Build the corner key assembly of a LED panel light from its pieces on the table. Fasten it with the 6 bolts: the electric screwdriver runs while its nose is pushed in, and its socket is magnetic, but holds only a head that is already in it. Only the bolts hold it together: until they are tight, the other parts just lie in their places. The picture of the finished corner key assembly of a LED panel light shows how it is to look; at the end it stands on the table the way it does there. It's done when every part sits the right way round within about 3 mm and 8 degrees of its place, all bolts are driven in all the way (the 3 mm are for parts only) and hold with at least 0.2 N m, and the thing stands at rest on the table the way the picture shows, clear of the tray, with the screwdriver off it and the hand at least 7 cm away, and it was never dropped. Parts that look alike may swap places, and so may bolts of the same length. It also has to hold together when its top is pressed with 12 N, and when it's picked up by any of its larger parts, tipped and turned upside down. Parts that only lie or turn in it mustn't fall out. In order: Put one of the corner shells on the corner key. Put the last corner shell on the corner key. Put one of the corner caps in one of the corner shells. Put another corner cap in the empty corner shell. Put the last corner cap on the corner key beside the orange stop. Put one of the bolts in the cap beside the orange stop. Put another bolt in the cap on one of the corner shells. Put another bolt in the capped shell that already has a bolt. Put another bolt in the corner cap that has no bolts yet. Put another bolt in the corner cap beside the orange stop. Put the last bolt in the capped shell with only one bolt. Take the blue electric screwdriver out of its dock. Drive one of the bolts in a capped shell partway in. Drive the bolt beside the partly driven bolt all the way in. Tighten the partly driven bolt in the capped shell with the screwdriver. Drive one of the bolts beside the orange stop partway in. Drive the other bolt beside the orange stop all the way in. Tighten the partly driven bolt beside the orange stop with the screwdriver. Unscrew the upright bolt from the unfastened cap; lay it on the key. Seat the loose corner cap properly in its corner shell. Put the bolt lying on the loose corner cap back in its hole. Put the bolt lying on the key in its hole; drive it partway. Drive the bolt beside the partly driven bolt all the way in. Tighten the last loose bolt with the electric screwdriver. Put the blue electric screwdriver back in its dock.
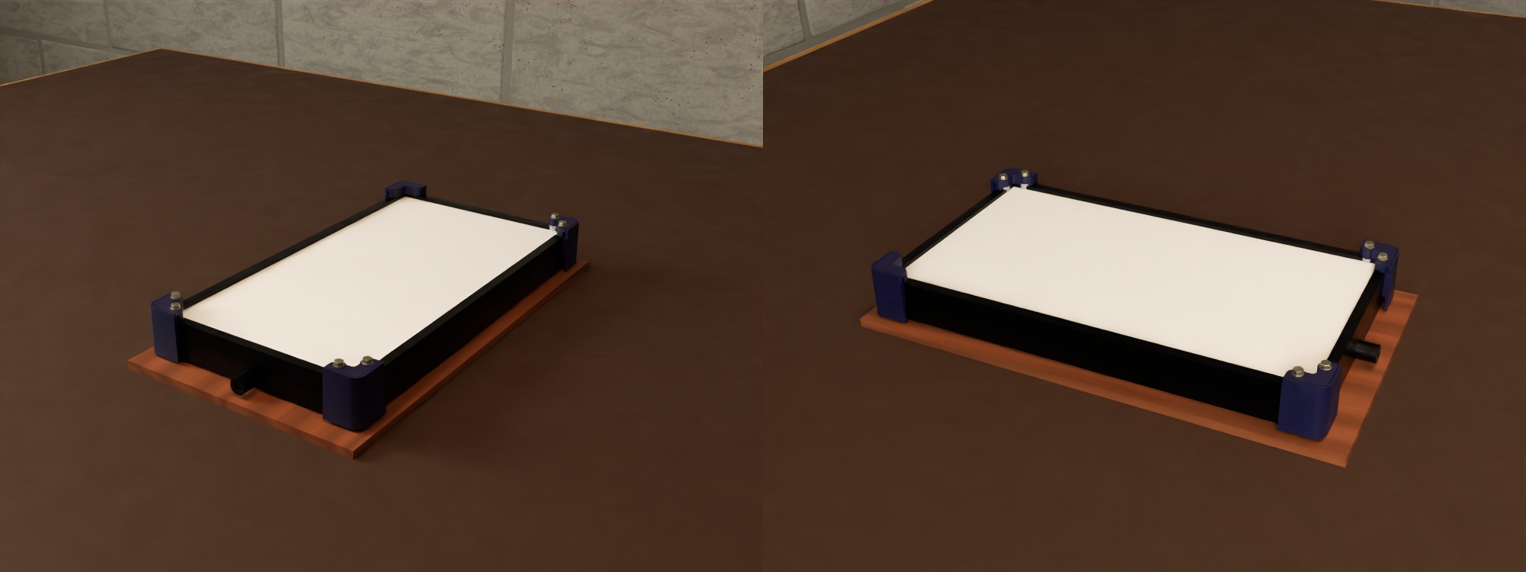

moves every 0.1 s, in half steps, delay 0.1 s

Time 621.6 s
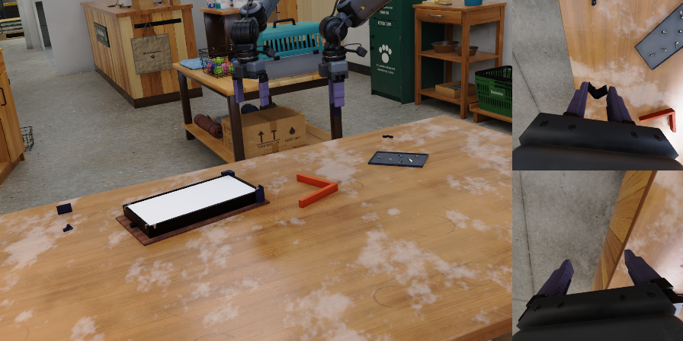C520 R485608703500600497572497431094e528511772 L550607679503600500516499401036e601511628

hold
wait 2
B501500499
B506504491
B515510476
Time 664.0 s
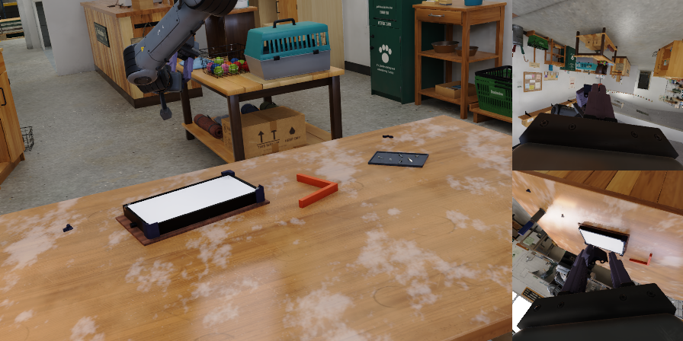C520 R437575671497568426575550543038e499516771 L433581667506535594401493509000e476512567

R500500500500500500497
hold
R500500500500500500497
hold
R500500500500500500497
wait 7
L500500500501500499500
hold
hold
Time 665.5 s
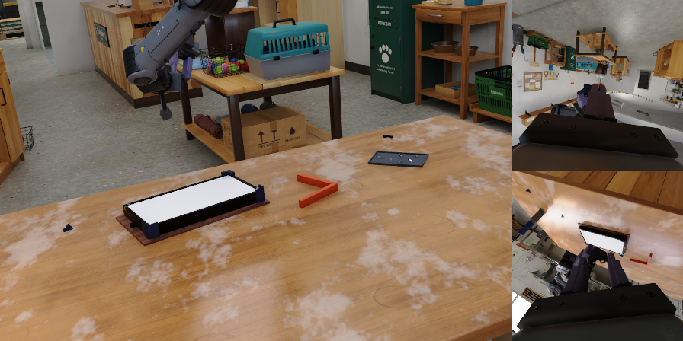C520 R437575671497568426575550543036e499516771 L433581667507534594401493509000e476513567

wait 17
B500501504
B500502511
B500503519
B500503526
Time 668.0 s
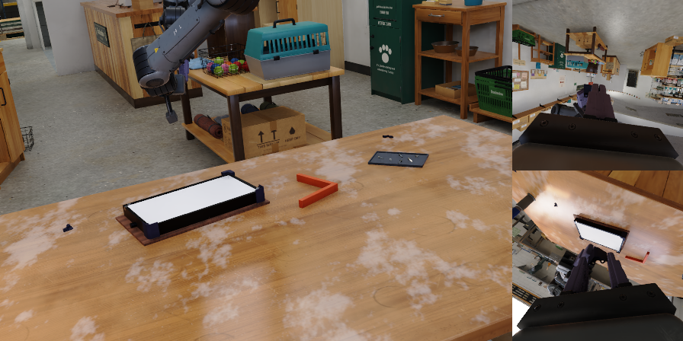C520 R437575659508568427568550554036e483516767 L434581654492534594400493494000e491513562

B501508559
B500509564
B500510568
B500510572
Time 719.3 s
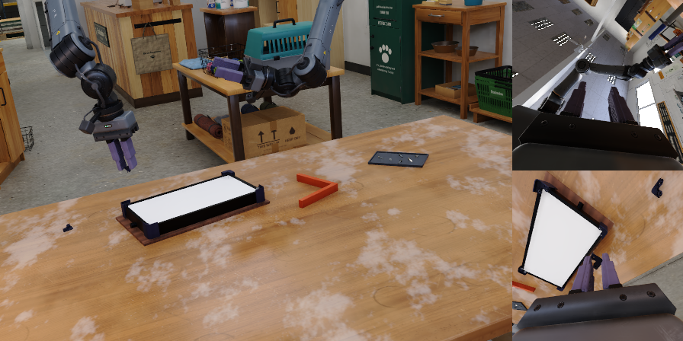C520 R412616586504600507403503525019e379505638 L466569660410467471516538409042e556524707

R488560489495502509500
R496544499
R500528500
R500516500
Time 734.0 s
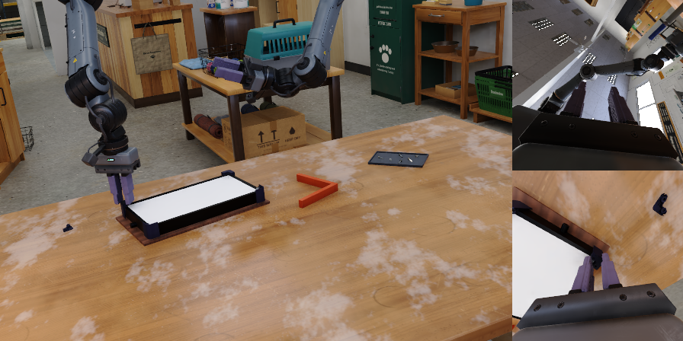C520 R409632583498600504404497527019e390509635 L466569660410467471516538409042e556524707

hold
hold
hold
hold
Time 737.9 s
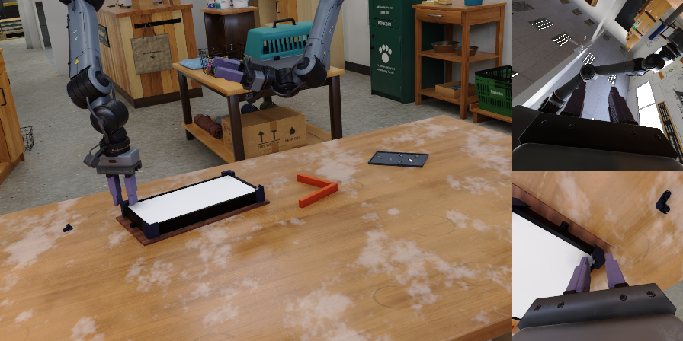C520 R410633584498600504404497527030e391510634 L466569660410467471516538409042e556524707

hold
R503500497
hold
hold
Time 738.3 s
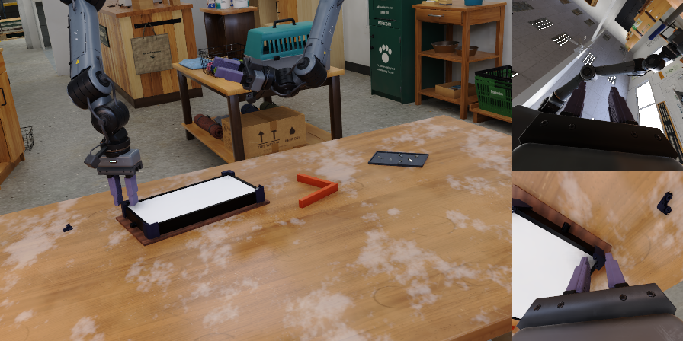C520 R411633583498600504404497527030e392510634 L466569660410467471516538409042e556524707

hold
R499500501
R494500503500500500497
hold
hold
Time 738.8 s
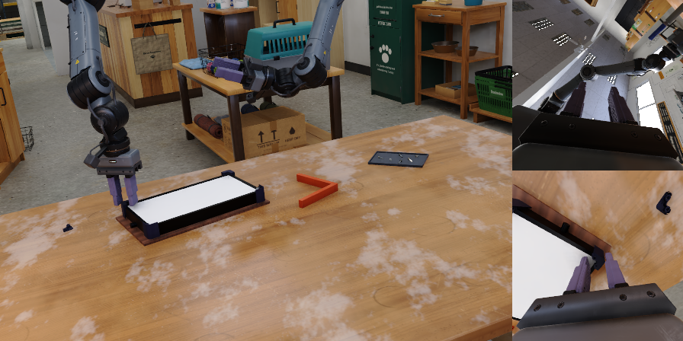C520 R410633583498600504404497527027e391510634 L466569660410467471516538409042e556524707

R500500500500500500497
hold
R500500500500500500497
hold
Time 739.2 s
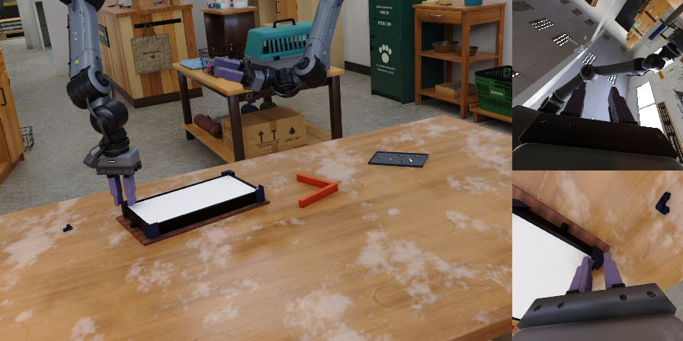C520 R410633583498600504404497527021e391510634 L466569660410467471516538409042e556524707

R503500500500500500497
hold
hold
hold
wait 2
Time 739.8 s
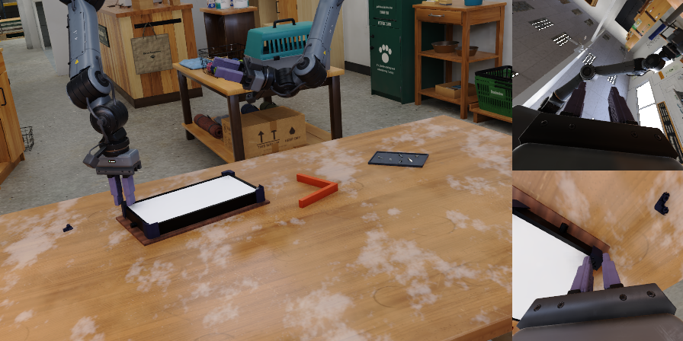C520 R410633583497600504404496527021e391510634 L466569660410467471516538409042e556524707

hold
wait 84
R501500501501500499507
hold
R503500500500500500500
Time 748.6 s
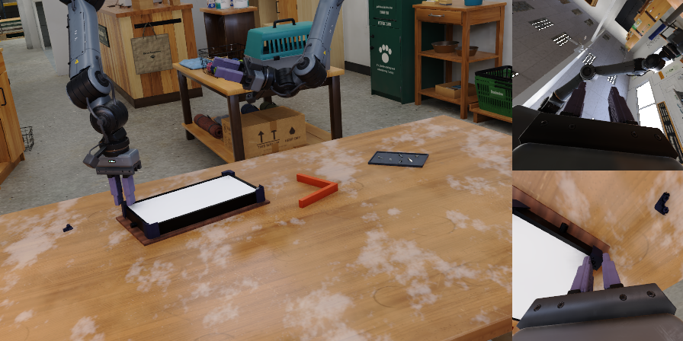C520 R410633583498600505404497527021e392510634 L466569660410467471516538409042e556524707

hold
hold
hold
R497498500
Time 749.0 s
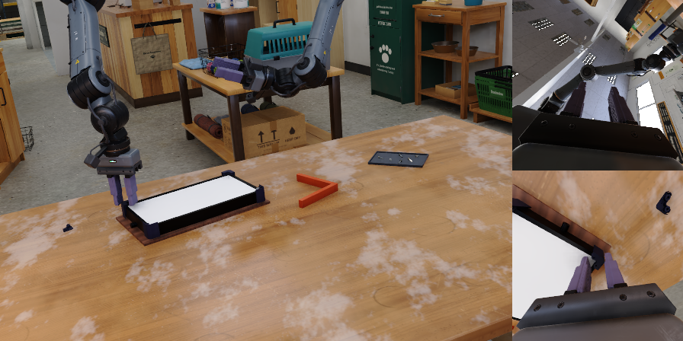C520 R410633583498600504404497527028e392510634 L466569660410467471516538409042e556524707

R496488502
R497474503e475496517
R497458500
R497444497
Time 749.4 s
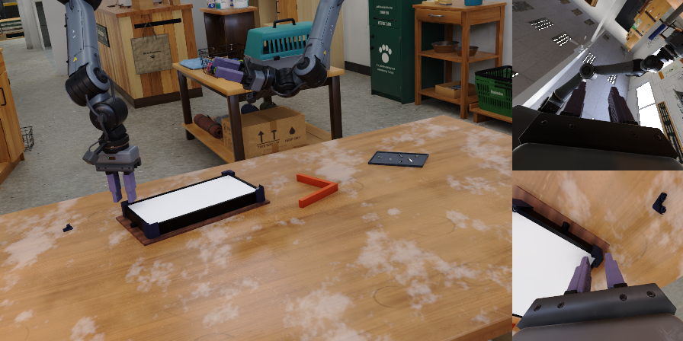C520 R410629584498600504404497527028e386509637 L466569660410467471516538409042e556524707

R498436496
R499438499
R500454500
R501470501
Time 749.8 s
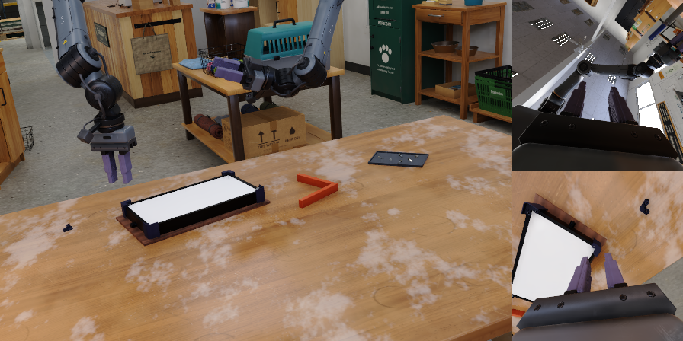C520 R409617583497600504404496527028e379505639 L466569660410467471516538409042e556524707

R501486501
hold
R501500499
hold
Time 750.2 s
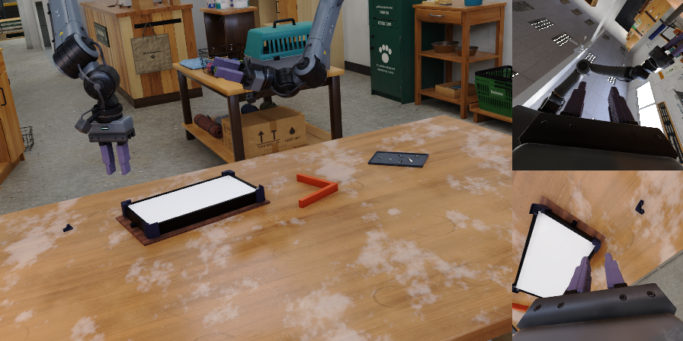C520 R409613583498600504404496527028e377504639 L466569660410467471516538409042e556524707

hold
B501500502
B509500511
B522500528
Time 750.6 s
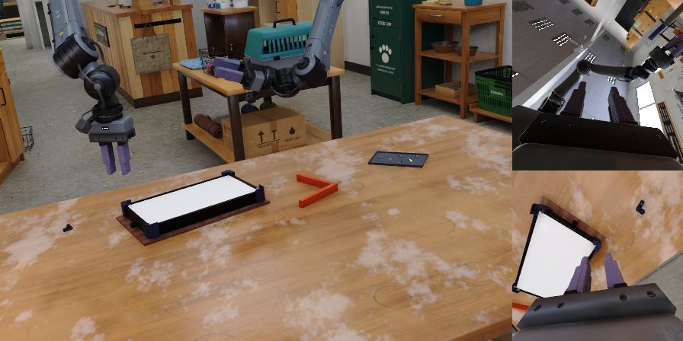C520 R410613583498600504404496527028e378504637 L466569660411467470516538409042e556524707

B535501545
B544501557
B548502561
B546502559
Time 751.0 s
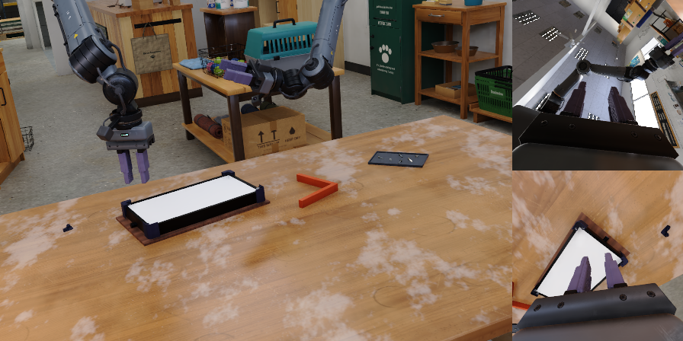C520 R432613557497600504401497513028e394504604 L476569642416467458529538412042e559524701

B539501551
B528500538
B515500520
hold
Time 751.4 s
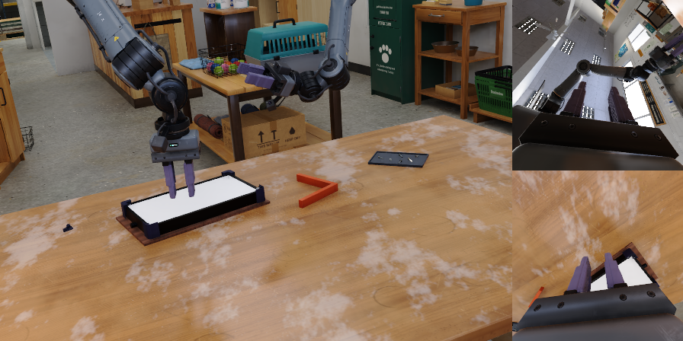C520 R456613536497600503400497499028e409504581 L488569626422467446541538417042e561524697

hold
hold
hold
hold
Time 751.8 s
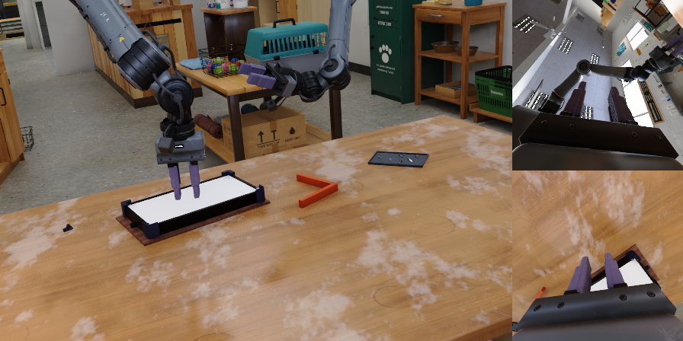C520 R456613537496600504400496499028e409504581 L488569627423467446541538417042e561524698

hold
hold
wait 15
R494502503500498500518
R480504509500492500500
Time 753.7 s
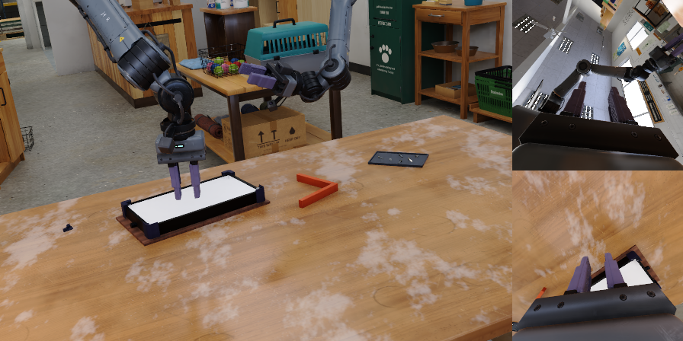C520 R456613537497600503400497498028e409504581 L488569627423467446541538417042e561524698

R461508518500484500500
R440512525500476500500
R426516534501470499500
R417516540501464499500
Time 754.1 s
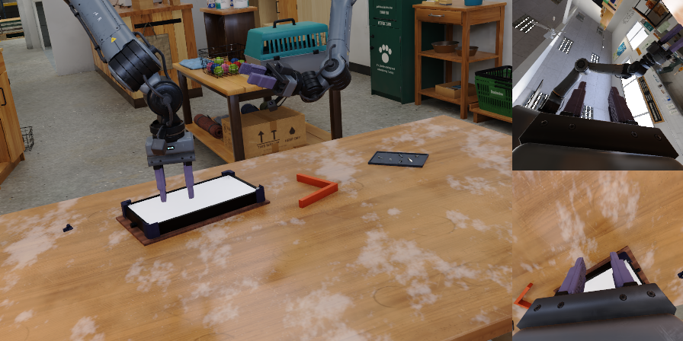C520 R446615541496600503401496484046e400500584 L488569627423467446541538417042e561524698

R415514540500462500500
R414514537500464500500
R416514536500464500500
R419514536500464500500
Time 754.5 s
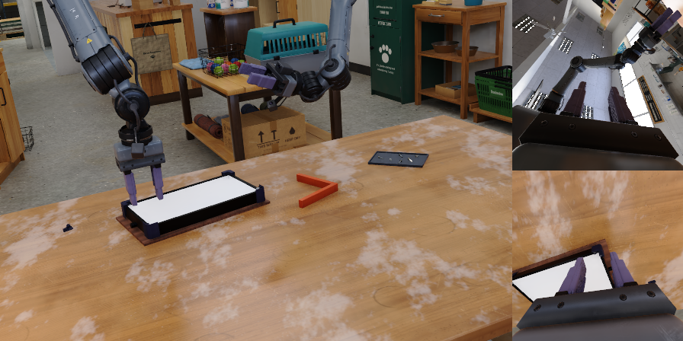C520 R426619550495600503410497457046e390493586 L488569627423467446541538417042e561524698

R422514538499462499500
R424512538499462499500
R427512538500464500500
R430514538500464500500
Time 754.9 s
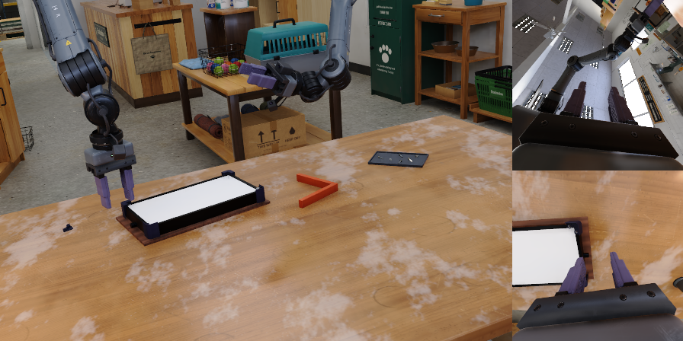C520 R409622559495600501426497433046e383487589 L488569627423467446541538417042e561524698

R431514537499464499500
R430512533499464499500
R430510530499462499500
R434512531500462500500
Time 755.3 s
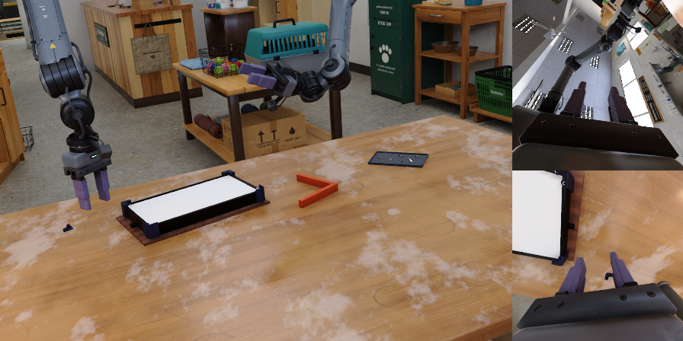C520 R393624567496600499448497415046e380484591 L488569627423467446541538417042e561524698

R436514532500464500500
R436516530500464500500
R441526527500466500500
R454546519499474499500
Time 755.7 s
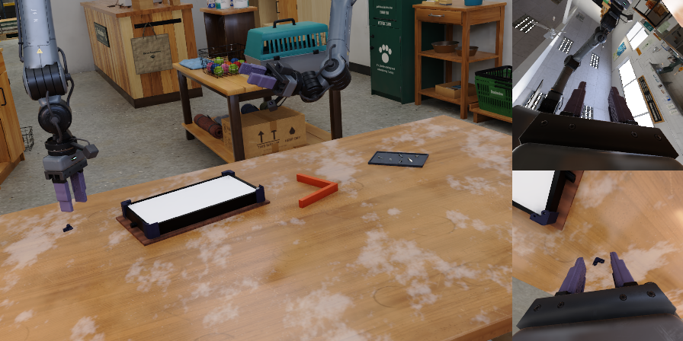C520 R380627573496600498470497405046e379484592 L488569627423467446541538417042e561524698

R471556513499482499500
R486544509
R496526502
R497514500
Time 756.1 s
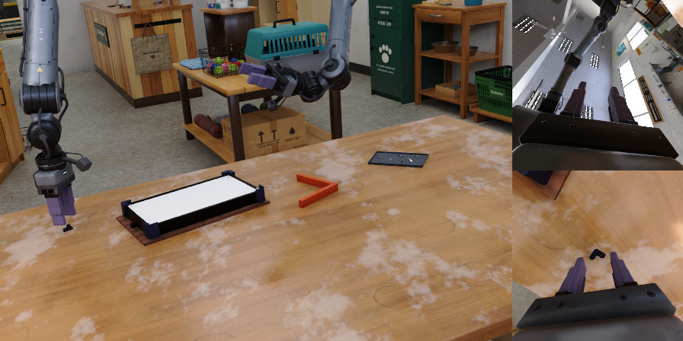C520 R372638576498600497485497401046e387496596 L488569627423467446541538417042e561524698

R500508500
R501504501
R501502501e505500491
hold
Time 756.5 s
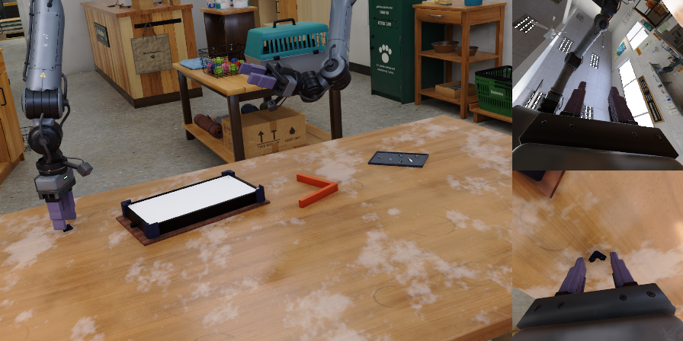C520 R372640576497600497484497401046e389497595 L488569627423467446541538417042e561524698

hold
hold
hold
hold
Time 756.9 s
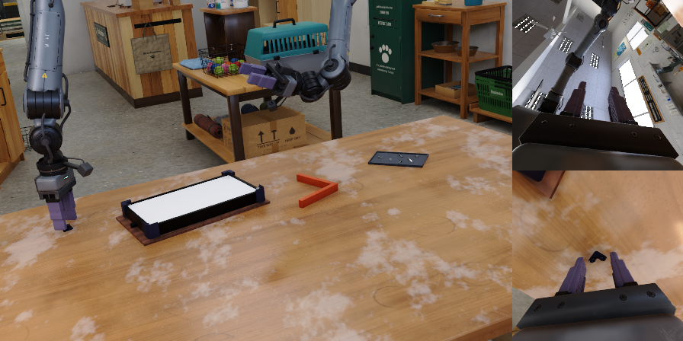C520 R372640576497600497484497401046e389497595 L488569627423467446541538417042e561524697

hold
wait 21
R500508500
R500514500
R501514501
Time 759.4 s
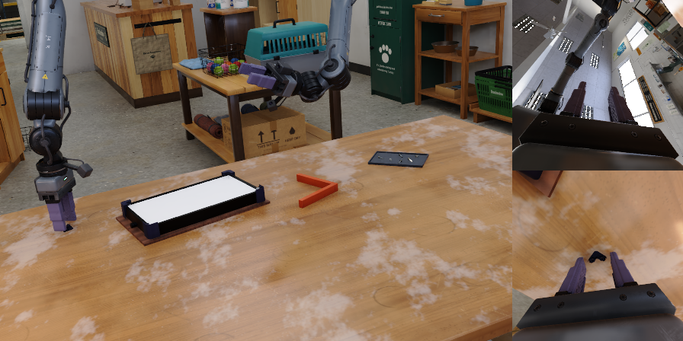C520 R372641576497600497484497401046e391499595 L488569627423467446541538417042e561524697

R500510500
R500506500
R500504500
hold
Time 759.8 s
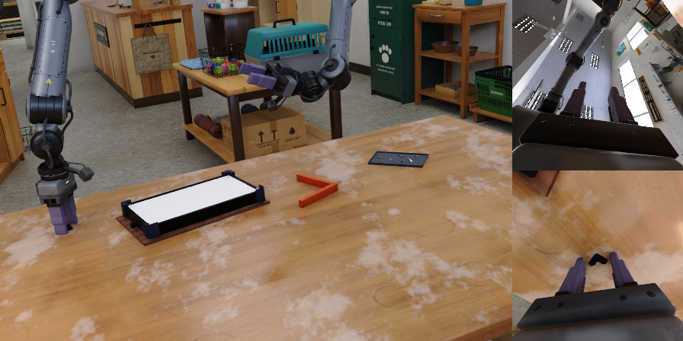C520 R372643576497600497484497401046e393501596 L488569627423467446541538417042e561524697

R500500500
R500500500500500500497
hold
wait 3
R500500500500500500497
